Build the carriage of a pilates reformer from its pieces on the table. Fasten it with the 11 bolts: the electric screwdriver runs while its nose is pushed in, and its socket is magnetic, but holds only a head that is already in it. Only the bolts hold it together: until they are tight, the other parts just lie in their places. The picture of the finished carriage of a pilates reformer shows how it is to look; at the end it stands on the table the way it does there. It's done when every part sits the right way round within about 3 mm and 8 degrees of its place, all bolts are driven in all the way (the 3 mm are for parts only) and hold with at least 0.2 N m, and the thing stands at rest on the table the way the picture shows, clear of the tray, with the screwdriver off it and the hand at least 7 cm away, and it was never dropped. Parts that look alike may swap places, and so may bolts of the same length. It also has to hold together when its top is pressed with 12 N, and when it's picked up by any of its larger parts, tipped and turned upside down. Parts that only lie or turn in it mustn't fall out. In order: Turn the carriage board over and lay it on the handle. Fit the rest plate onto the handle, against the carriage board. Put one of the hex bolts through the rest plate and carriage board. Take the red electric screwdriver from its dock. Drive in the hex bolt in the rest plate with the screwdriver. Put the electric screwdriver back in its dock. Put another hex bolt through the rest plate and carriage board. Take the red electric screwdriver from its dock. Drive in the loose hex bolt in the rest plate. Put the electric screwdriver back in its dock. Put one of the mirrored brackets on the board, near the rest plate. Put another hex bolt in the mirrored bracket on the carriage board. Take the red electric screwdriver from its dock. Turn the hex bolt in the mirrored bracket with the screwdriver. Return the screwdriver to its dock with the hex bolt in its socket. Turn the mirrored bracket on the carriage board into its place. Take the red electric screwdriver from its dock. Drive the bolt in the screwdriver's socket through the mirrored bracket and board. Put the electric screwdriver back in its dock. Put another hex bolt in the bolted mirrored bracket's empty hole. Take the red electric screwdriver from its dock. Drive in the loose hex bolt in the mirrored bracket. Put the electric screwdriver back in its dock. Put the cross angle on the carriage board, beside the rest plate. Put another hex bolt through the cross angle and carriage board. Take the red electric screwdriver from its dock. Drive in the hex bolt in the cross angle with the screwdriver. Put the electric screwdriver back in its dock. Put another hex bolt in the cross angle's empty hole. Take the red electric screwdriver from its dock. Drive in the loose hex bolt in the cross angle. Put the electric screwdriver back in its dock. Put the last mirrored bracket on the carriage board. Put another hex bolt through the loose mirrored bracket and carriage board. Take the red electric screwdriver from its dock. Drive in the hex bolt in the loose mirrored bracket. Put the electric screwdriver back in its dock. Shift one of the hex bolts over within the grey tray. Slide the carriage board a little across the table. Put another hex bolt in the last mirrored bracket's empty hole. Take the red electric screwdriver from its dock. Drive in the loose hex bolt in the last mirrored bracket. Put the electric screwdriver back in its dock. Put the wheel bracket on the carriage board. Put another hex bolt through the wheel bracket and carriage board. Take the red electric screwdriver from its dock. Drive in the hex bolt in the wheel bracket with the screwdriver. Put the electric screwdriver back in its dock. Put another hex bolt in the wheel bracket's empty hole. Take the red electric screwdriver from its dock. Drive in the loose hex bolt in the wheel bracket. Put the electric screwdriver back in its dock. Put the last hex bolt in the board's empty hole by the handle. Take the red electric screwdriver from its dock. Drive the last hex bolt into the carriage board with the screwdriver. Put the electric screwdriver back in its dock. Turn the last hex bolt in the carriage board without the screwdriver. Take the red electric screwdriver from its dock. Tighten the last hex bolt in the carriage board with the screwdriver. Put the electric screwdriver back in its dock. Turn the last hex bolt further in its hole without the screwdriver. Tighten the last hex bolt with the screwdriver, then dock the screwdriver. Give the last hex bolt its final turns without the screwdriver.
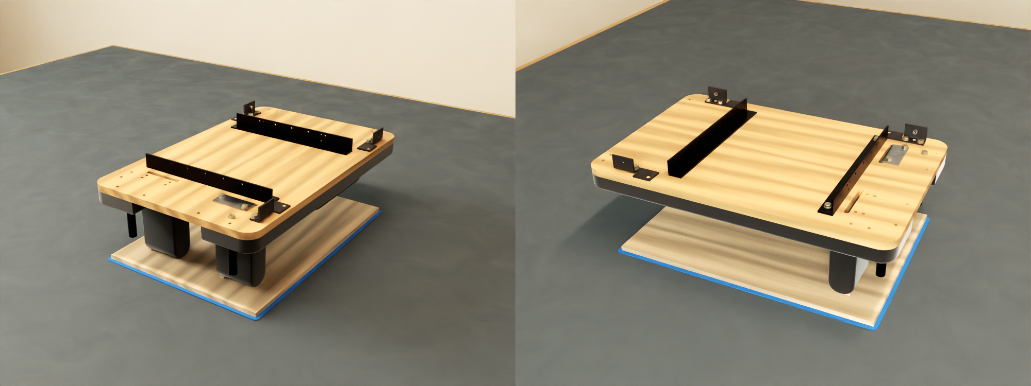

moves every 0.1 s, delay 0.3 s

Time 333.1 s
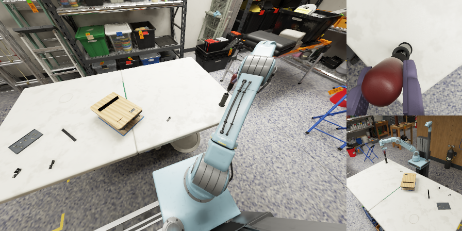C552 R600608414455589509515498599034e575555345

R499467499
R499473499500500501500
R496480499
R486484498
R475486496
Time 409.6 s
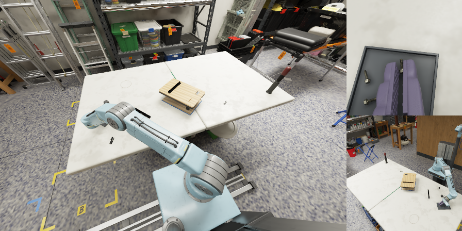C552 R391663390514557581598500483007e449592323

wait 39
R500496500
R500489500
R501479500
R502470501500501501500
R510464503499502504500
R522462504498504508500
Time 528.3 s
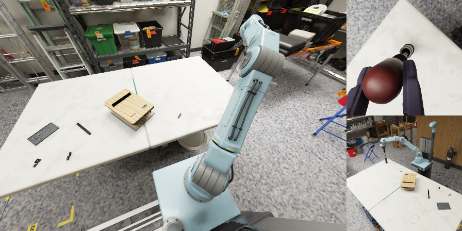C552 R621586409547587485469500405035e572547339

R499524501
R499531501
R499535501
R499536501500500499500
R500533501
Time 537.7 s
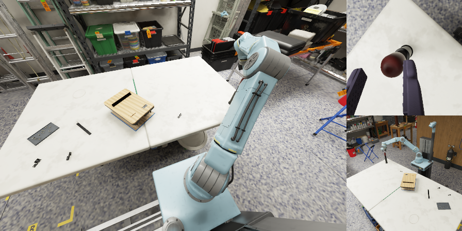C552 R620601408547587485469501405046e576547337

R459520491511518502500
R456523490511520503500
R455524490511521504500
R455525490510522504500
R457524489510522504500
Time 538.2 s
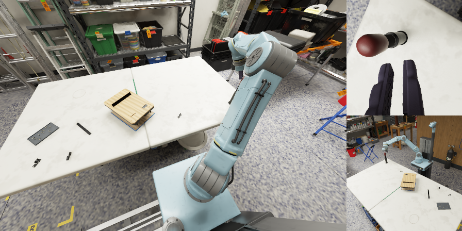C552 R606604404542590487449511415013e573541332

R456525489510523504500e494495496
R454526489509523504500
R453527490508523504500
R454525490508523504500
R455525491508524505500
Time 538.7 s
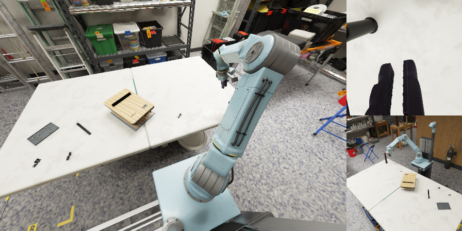C552 R582617399531595491419521446013e568537329

R455525492507523505500e493501507
R454525491506523505500
R454524489506524505500
R454523487506524505500
R454523487505523506500
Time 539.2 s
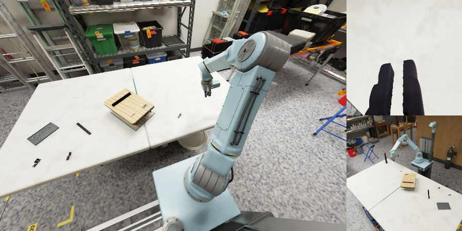C552 R556632394519598494402519488013e562536331

R452524488504523506500
R454525490503523506500e481508514
R458524492503521505500
R466522494502518505500
R478520495501512503500
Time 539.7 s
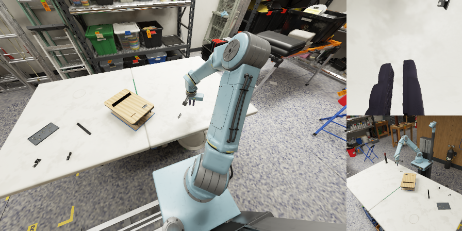C552 R530645387508600498406508534013e552538337

R490519498501507502500
R496515499
R499510499
R500506499
R500504500
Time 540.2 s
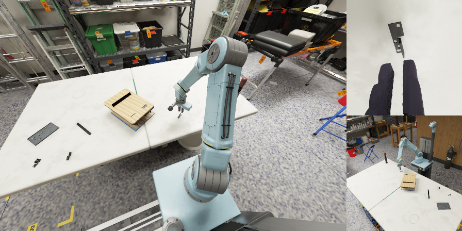C552 R515657384500600500419500559013e544542344

hold
hold
hold
hold
hold
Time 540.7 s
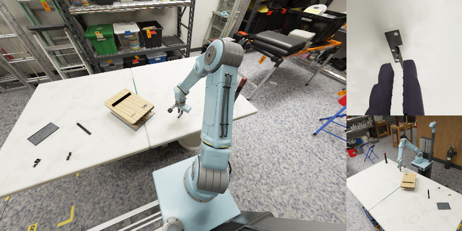C552 R514661384500600500419500559013e543544346

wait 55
R500503500
R501507500e502505505
R502510499
R502509499
R500507499
R501505500
R502503500
hold
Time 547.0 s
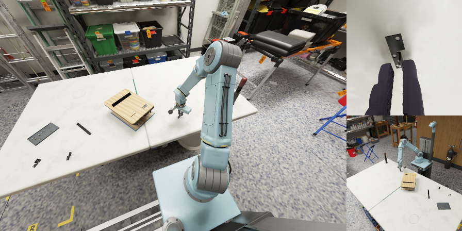C552 R515664384500600500419500559013e543546348

R501500500
R501500500500500500487
hold
hold
hold
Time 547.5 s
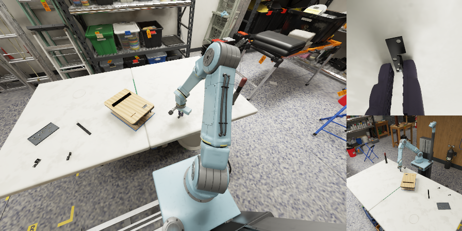C552 R515666384500600500419499559013e543547348

hold
hold
hold
R499496500
R499491500
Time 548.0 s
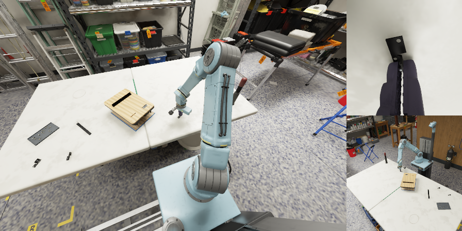C552 R516666384500600500419500559004e543547348

R499488499
R500488499
R500492500
R500497500
hold
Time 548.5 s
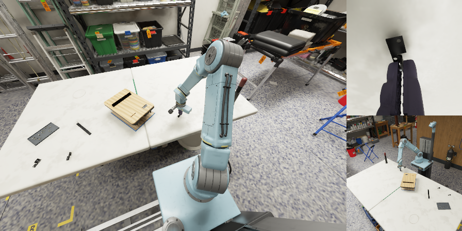C552 R515662384500600500419499559004e543545346

hold
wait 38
R500499500
R500495500
R499488500500501500500
R494483501500506500500
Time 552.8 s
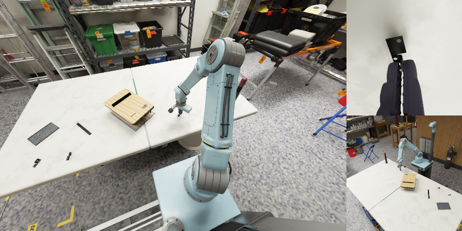C552 R515661384500600500419499559004e544544345

R486482502500512500500
R477483503499520500500
R470484504500527500500e479495495
R466485505500530499500
R463485505500532499500
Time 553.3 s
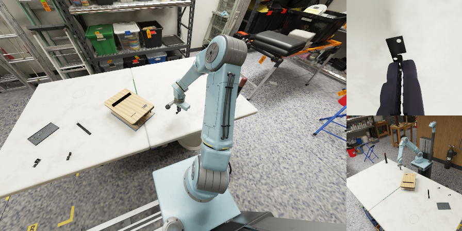C552 R511653384500600500428500569004e542540342

R463485505500532500500
R464485505500531500500
R464485505500531500500
R463485504500532500500e476501496
R464486504500532500500
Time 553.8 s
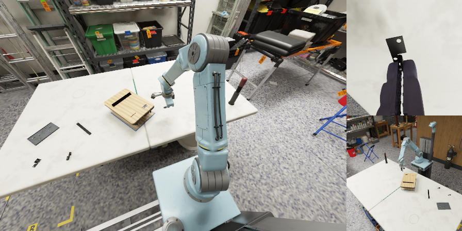C552 R492645387500600500479500598004e527538339

R465486506500531500500
R466487505500529500500
R471489504500525500500
R479497503500518500500
R487507502500511500500
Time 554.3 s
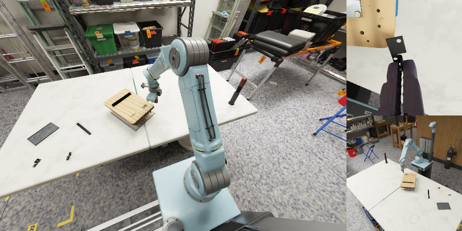C552 R472636390500600499538501593004e513539337

R494512501501505500500
R498510499
R500506499500500500500
R500504500
R500502501
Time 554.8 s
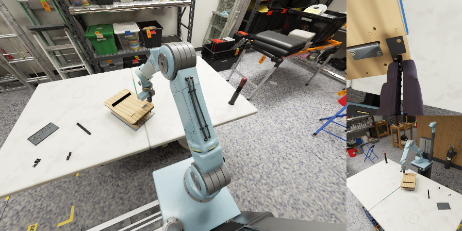C552 R463638391500600499559500580004e505542337

hold
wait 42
R499501500
R498503501500500499500
R498503501
R498502500
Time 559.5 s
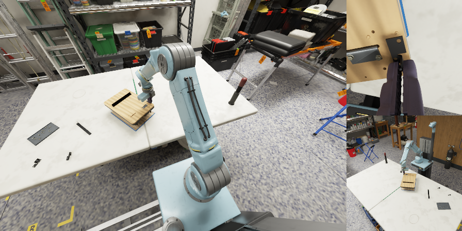C552 R463639391500600499559501580004e504543338

R499501500
hold
hold
hold
hold
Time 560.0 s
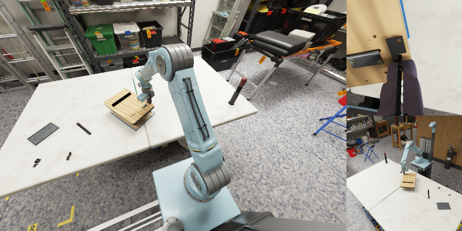C552 R463640392501600499559500580004e503544338

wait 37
R500500499
hold
hold
hold
hold
hold
hold
hold
hold
hold
hold
hold
hold
hold
hold
hold
hold
hold
hold
hold
hold
R500502500
R500504500e503504502
R500505500
hold
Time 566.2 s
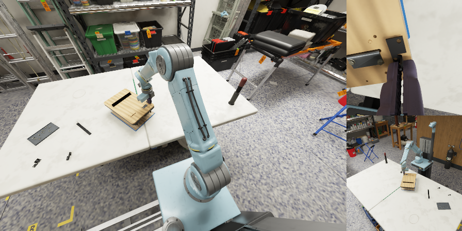C552 R463641391501600499559500580004e503544338

R500500500
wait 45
R500500500500500500514
R500500500500500500505
hold
hold
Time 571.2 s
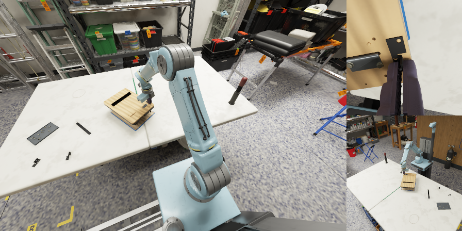C552 R463641391501600499559500580004e504544339

hold
hold
hold
R500501500
R501500501
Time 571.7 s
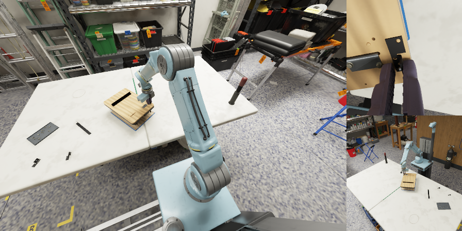C552 R463641391501600499559500580011e504544339

R501499501
R501495501
R500490500
R500486499
R500486499
R500490500
R500495500
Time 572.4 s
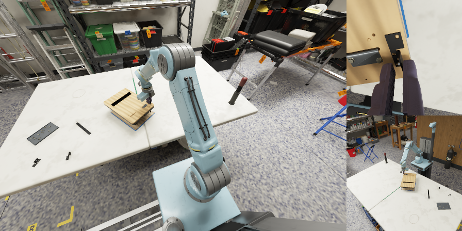C552 R463638392501600499559500580011e504543338

hold
hold
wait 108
R500496501500499500500
R500490502500497499500
R500489502499491498500
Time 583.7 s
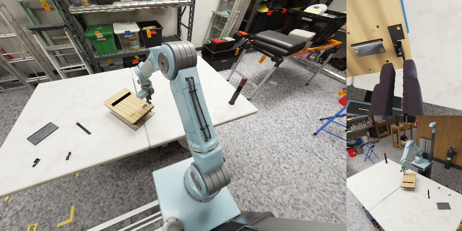C552 R463634391501600499559500580011e505541336

R501493502499484496500
R501496504498477494500
R500497505497472493500
R500497505495469493500
R501497504494469493500e497510509
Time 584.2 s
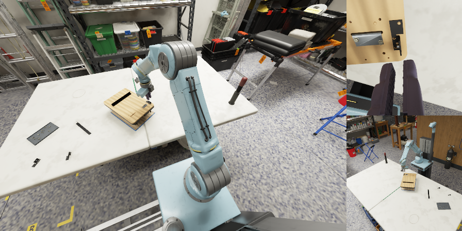C552 R463630392506600499544499590011e505541336

R501497505494469493500
R501497505493469492500
R500496505492469492500
R500496505491469493500
R501497505490470493500
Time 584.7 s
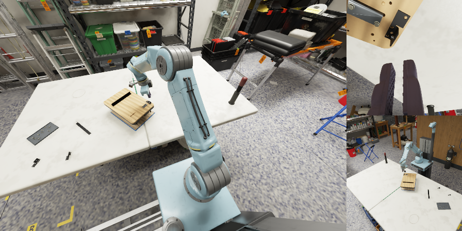C552 R464628395521598496487506599011e503546340

R501496505488470493500
R501496505487470493500
R501496505487471494500
R501496505486471494500
R501496505486471493500
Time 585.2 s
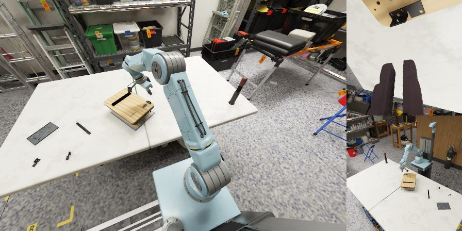C552 R464626398536593494437529572011e498551343

R501497505485471493500e491512505
R500497505483472494500
R501497506482473494500
R501496504482474494500
R501496504480473494500
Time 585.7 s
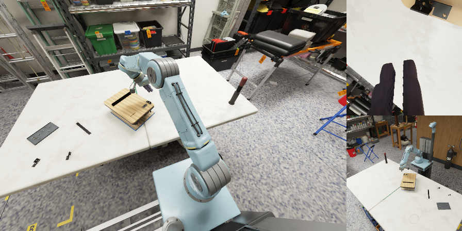C552 R465624400550586493416551518011e493557346

R501496505480474494500
R500497505479475494500
R501496505478476494500
R501496506478476495500
R501496505477476495500
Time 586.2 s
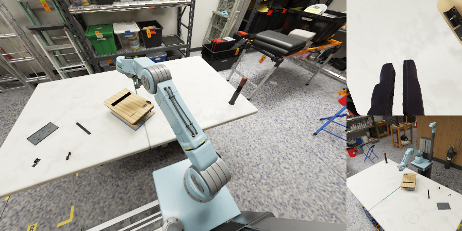C552 R465622403563577492428555458011e486565347

R500496504477478495500
R500497505477480495500
R501496505478481495500
R501496504479483495500
R500497503481486496500
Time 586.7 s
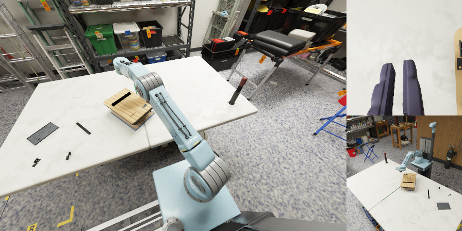C552 R466619406574567491461532414011e478573347

R499498503485489497500
R500498502491493498500
hold
R500500500499500500500
hold
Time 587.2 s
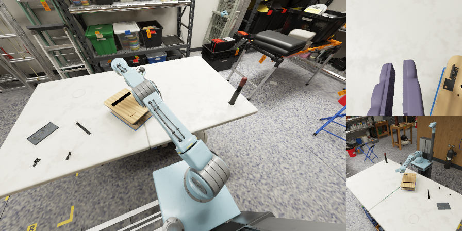C552 R466618408581558490487502401011e472583347

R500500500
hold
hold
hold
hold
hold
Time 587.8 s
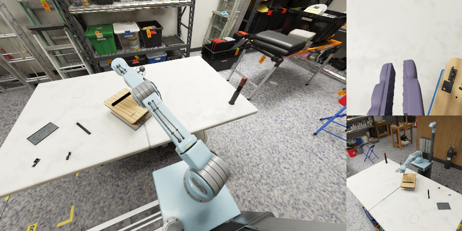C552 R466618408581557490487500401011e471584347

B500504500
B500510500
B500516500
B500522500
B500527500
B500533500
B499538500
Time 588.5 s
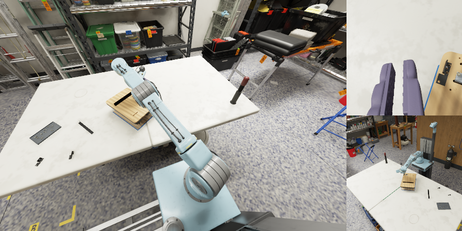C552 R466618408581557490487500401011e472584347

B499544500
B501548500
B501552500
B499556500
B499559500
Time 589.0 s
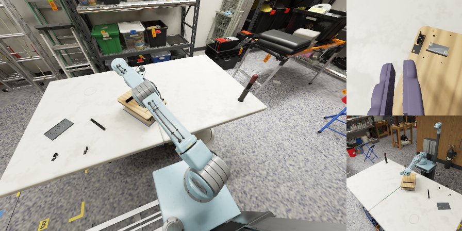C552 R466618408581558490487500401011e474584348

B500563500
B500565500
B500567500
B500569500
B500569500
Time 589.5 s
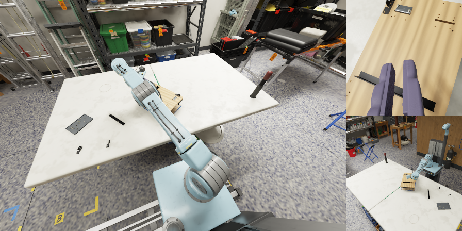C552 R466618408581557490487500401011e475584348

B500570500
R500500500 B500571500
B500570500
B500569500
B500567500
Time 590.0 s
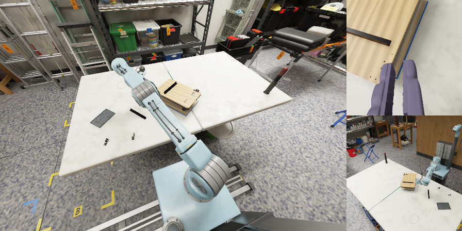C552 R466618408581557490487500401011e475584348

B499566500
B499564500
B500561500
B501556500
B500552500
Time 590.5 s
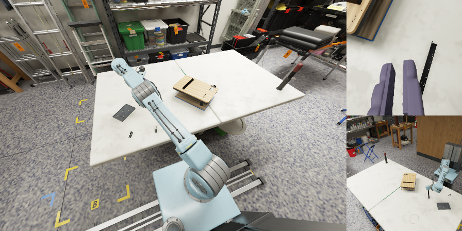C552 R466618408581557490487500401011e475584348

B499549500
B500544500
B500540500
B500534500
B500529500
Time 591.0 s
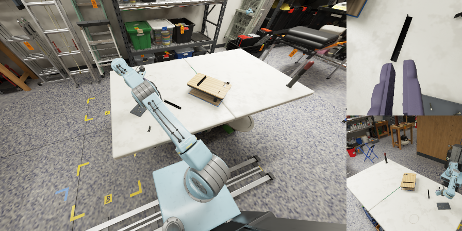C552 R466617408581557490487500401011e474584348

B500523500
B500517500
B500512500
hold
hold
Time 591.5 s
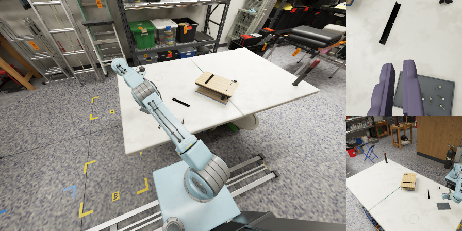C552 R466618408581557490487500401011e472584347

hold
hold
hold
hold
hold
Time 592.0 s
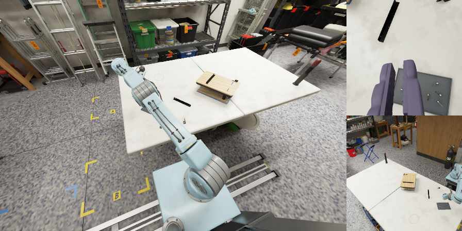C552 R466618408581557490487500401011e471584347

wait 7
R500501500
R500506500
R500512501
R499521501
R498528500
R500537500
R502542500
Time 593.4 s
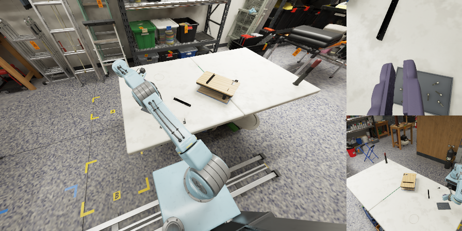C552 R466621408581557490487500401011e472585347

R502546500
R500545500
R500541501
R501534502
R501526501
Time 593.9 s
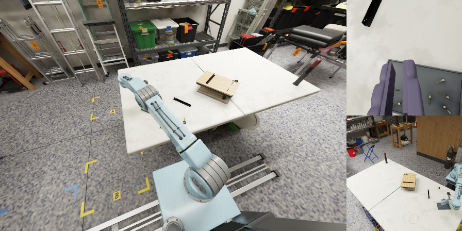C552 R466643408581557490487500401011e472592350

R500519500
R500512500
R500508500
R501505500
R501503500
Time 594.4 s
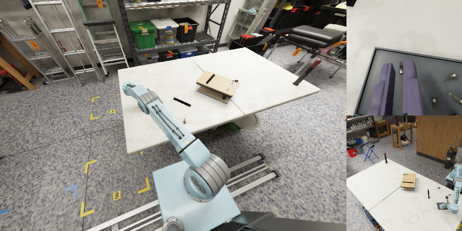C552 R466659408581557490487500401011e472602353

hold
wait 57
R500501501500499500500
R501503503500497500500
R501504503500497500500
R501503502e503502503
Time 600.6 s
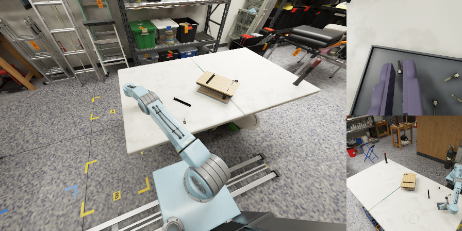C552 R466660408581558490487500401011e472604353

R501503501
R501503501
R500502500
hold
R500501500
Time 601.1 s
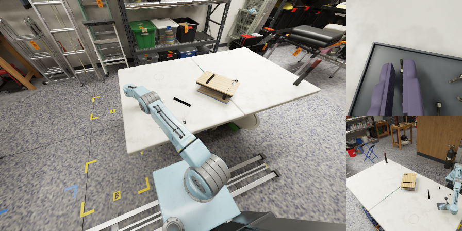C552 R467662409581558492490500400011e473604354

hold
R500501500
R500501500
R500502500
R500502500
